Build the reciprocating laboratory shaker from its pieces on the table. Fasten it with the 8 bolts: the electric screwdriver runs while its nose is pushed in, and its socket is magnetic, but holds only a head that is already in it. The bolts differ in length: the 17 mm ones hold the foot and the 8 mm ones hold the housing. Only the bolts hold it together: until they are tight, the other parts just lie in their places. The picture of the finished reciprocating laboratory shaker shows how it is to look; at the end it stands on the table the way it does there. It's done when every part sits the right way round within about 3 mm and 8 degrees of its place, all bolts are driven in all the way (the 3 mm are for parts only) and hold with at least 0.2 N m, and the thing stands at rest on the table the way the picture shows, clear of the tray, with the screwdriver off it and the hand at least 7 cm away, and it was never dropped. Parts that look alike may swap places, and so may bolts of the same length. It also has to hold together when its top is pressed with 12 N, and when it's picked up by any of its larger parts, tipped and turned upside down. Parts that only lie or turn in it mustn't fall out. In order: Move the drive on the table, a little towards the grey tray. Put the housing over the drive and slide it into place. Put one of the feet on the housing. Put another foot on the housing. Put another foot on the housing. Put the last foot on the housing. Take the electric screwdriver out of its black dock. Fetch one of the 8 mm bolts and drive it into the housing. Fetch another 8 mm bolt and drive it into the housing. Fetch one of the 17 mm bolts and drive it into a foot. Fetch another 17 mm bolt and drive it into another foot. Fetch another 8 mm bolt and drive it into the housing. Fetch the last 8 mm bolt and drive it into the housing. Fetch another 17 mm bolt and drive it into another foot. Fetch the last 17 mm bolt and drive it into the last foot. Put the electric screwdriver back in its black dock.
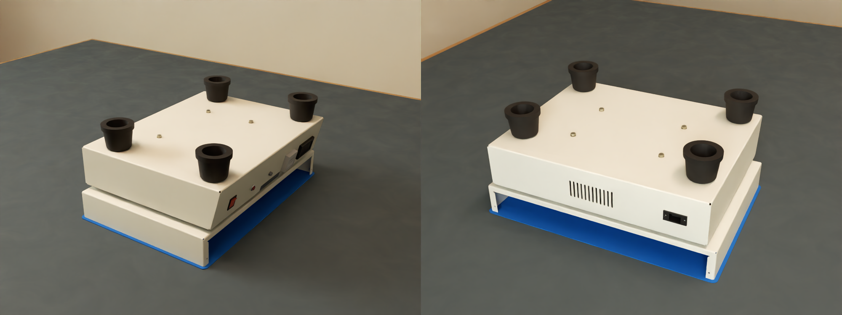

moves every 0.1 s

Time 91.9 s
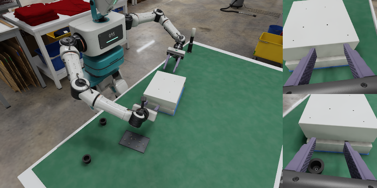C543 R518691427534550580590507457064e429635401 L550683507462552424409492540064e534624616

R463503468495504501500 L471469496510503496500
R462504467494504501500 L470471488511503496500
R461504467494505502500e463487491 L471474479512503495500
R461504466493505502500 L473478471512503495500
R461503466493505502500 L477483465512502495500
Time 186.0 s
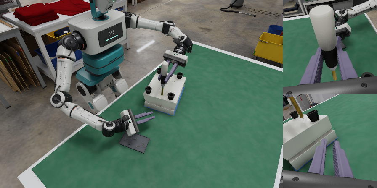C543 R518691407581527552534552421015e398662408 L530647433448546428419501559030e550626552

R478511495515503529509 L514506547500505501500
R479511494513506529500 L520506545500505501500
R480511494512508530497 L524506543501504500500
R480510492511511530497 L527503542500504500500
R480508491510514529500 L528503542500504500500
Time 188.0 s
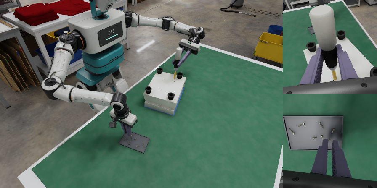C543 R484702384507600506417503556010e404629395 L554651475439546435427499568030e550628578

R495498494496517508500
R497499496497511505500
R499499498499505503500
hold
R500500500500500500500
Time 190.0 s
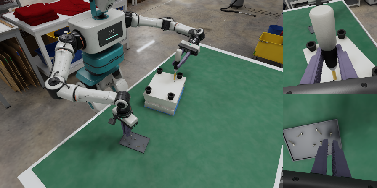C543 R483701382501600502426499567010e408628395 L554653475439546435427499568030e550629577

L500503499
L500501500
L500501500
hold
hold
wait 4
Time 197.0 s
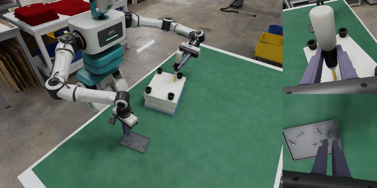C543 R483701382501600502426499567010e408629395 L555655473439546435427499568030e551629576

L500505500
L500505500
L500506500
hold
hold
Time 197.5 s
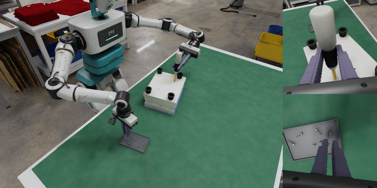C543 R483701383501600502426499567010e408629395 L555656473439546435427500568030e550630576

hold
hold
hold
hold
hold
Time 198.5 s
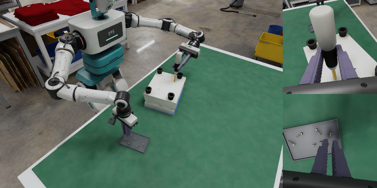C543 R483701383501600502426499567010e408629395 L555656473439546435427500568030e550630576

hold
hold
R500502500 L500505500
R499505499 L500506500
R499509499e500499500 L500507500
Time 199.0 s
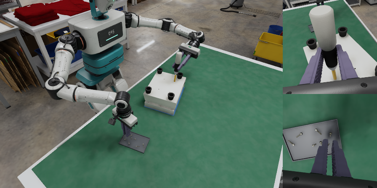C543 R482702382501600502426499567010e408629395 L555657473439545435427500568030e550630576

R499512498
R500514498
R499515500
R501511501
R501508501
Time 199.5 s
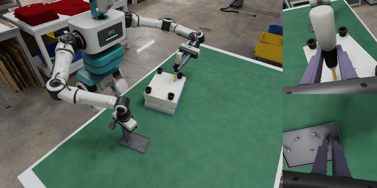C543 R482709382501600502426499567010e409631396 L555657473439545435427500568030e550630576

R501506500
R501504500 L500506500
hold
R501502500500500500490
hold
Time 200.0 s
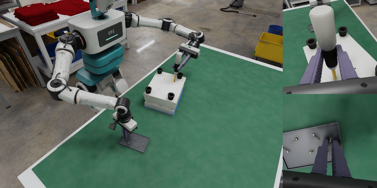C543 R482710382501600502426499567010e409631396 L555657474439545435427500568030e550630576

hold
hold
hold
hold
hold
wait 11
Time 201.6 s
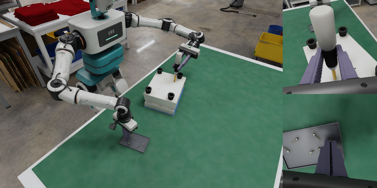C543 R482710382501600502426499567002e409631396 L555657474439545435427500568030e550630576

hold
hold
hold
hold
hold
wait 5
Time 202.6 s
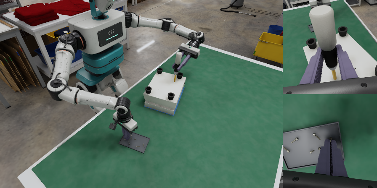C543 R482710382501600502426499567002e409631396 L555657474439545435427500568030e550630576

hold
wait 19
R500501501
R500500500 L500504499
R500498500 L500500499
R500493500 L500495500
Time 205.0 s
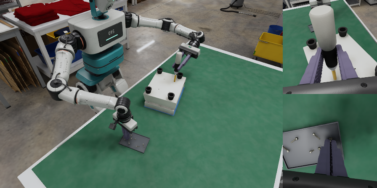C543 R482710382501600502426499567002e409631396 L555656473439546435427499568030e550629576

R501488500501498499500 L499490499
R502485502502493498500 L496482495
R502485504503488496500 L491474489
R503487505504482493500 L486475481
R506490506505476490500 L481477474
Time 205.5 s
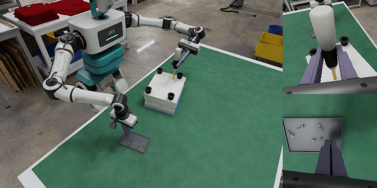C543 R484702384508599508412503548002e406629395 L550646467439546435427499568030e551626574

R508493509506472488500 L478479467
R509494510505471487500 L476481462499499500500
R511495509504471485500 L478484459
R513494509503472483500 L480487457499498500500e499491470
R514494509501472482500 L483491455500497500500
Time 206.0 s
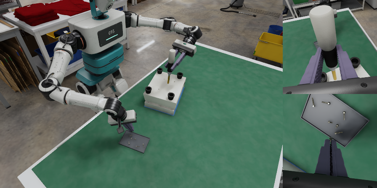C543 R490698389526593525404528496002e401631395 L538637444440546434426500567030e552622559

R515494510499473481500 L485496453500496500500
R517495510498474480500 L489503452499496500500
R518495509497475479500 L492509453499495500500
R519494509495476478500 L494515454499494500500
R521494510494477476500 L495518456500494500500
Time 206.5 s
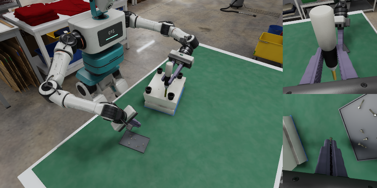C543 R499696394544582537430557456002e399635396 L533641421445546430421499562030e547622538

R523494510492478476500 L497519462500494500500
R524494510490480475500 L499517470499494500500
R524493510489482474500 L500513481
R524493509488484474500 L500508489500497499500
R525494508486485474500 L501503495
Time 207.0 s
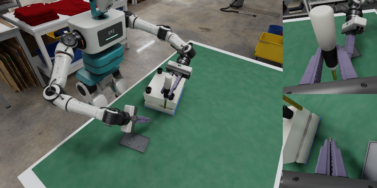C543 R514692400566561544489565425002e399643399 L532649406451546426416500555030e541624527

R526494508484487474500
R527494508482489474500
R527494508481491475500
R527494509480492476500
R526494508479494477500
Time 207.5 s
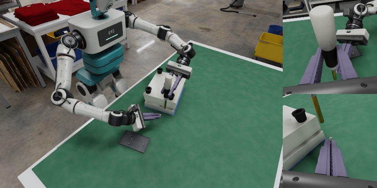C543 R529688405583540540530530409002e403654404 L532649406452546426416500554030e541624527

R522495507480497480500
R518496506484498484500
R512497504489498489500
R507499502493499493500
R503499501
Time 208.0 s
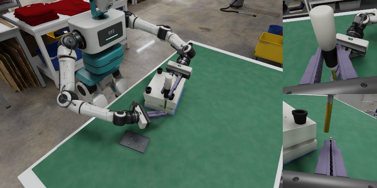C543 R536687407589528535536500407002e406662410 L532649406452546426416500554030e541624527

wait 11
R500500500
hold
hold
hold
hold
hold
hold
R500500501500500500509
R499499502
R497498504
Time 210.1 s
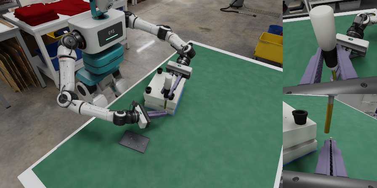C543 R536686407589528535536500407002e406662410 L532649406452546426416500554030e541624527

R496496504
R497494505
R498493505500500499500
R499493504501500497500
R499493501502500494500
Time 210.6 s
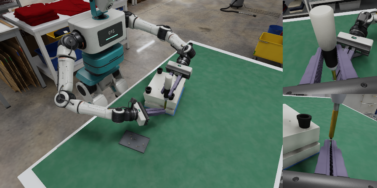C543 R535683410590526535536500407002e403662410 L532649406452546426416500555030e541624527

R500493501503500491509
R501494501504500490500
R501494500504500491500
R501493500503500493500 L500501500
R501493500502500495500
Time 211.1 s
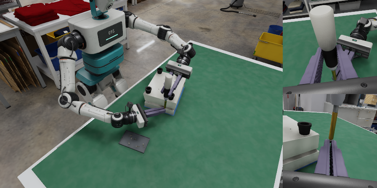C543 R535681410593511536536500407003e404669415 L532648406451546425416500554030e541624527

R500493500
R500494500501500496500
R501495501502500493500
R501498501503500492500
R501502501
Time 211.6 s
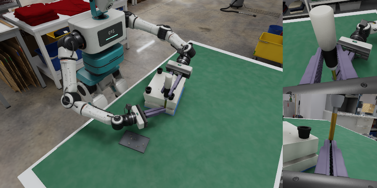C543 R535680410593502536536500407003e406672419 L532648406452545425416500554030e541624527

R501504501
hold
hold
hold
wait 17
R500499501500500499500
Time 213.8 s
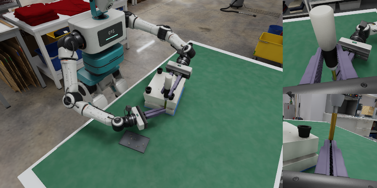C543 R535681410593500536536500407002e406673420 L532649406452546425416500554030e541624527

hold
hold
R500499500
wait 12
R500500500500500500514
hold
hold
hold
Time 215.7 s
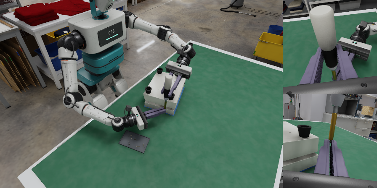C543 R536681410593500536536500407014e406673420 L532649406452546426416500554030e541624527

hold
hold
R499501500
R497501499 L500495500
R494501498 L500493501
R490502495503500502500 L499491505500502500500
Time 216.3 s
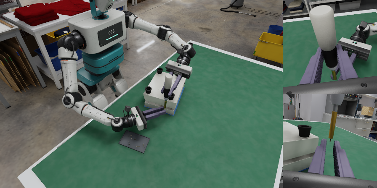C543 R534681409593500536536500407016e405673420 L532648406452546426416500555030e541623527

R488503491506499505497 L499491511500503500500
R486502485509499510509 L498493520500506501500
R484501481513499515500 L496496529500509501500
R485500479518499519500 L495500538499511500500
R486501479520500522497 L495504545500513500500
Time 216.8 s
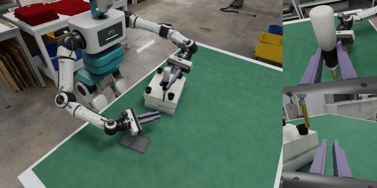C543 R527682401591513539534529411016e401665412 L530645419442546432424500565030e545624535

R487500481521501524500 L495506548500514501500
R487501483521503524500 L494506548500514501500
R488502486520505525500 L494506549500515500500e507502523
R488502488519507525500 L495506548500515500500
R489502490518508525500 L496505543500513500500
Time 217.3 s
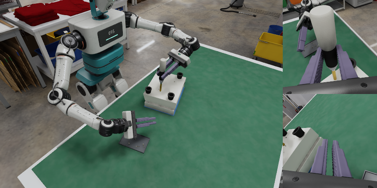C543 R520683392582538542504571429011e400651402 L527649445426546450444500583030e549627548

R489503492518510525500 L496504537501511500500
R490504492517512525500 L497502526501508501500
R490505493516513524503 L498501517500505501500
R490505494515515524500 L499501508
R491505495515516524500 L500500502500501500500
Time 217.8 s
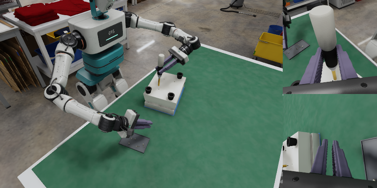C543 R514686387569560541454579460011e402640398 L526651458421545460455499589030e550628554

R491504496514517524500 L500499500
R492505496512518523497
R492506497511520522500
R492507497510521522500
R492506496509522522496
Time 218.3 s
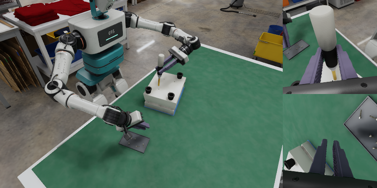C543 R509689385552578535417555500014e407633396 L526651458420546460455499589030e550628554

R492506495508524521509
R493507495507525520500
R494507495505525519500
R494507494504526518500
R494507493503527517497
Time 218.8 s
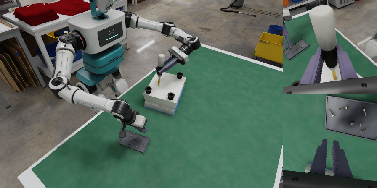C543 R505693382534591525414519547013e413628396 L526651458420546460455499589030e550628554

R494508491502527517500
R495507491501528516500e517490502
R495507490500529514496
R495507487499529513500
R496508486498530512500
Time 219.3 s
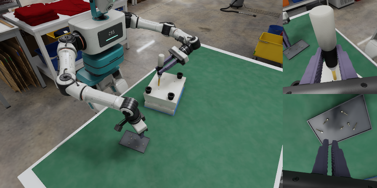C543 R502697377516598513449497586008e422624397 L526651458420546460455499589030e550629553

R497508485496530511500
R496507486496526509500
R497505488497522507500
R497504491497516505505
R499503495498510504500
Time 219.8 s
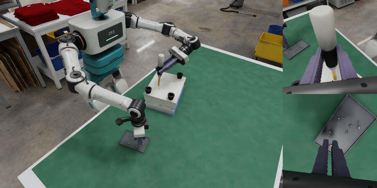C543 R500701370503600502494498600008e431624400 L526651458420546460455499589030e550629553

R499502497499505502500
hold
R499500500500500500497
hold
hold
R501500500500500500509
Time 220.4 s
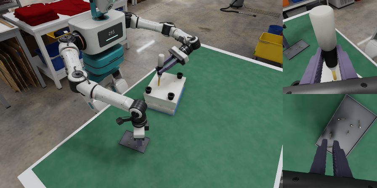C543 R500701369501600501498499600013e432624401 L526651458420546460455499589030e550629553

hold
hold
hold
R499499500500500500497
hold
